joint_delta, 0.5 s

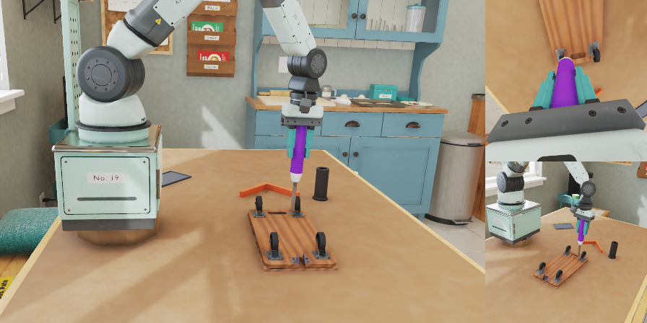R joints 13 37 26 111 -25 39 -60, 444 25 192, -2 0 -100, -100 3 2, 32. Camera 144 -1026 453, 14 95 -26, 99 -14 4

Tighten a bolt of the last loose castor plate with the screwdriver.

R491500491504490487511469
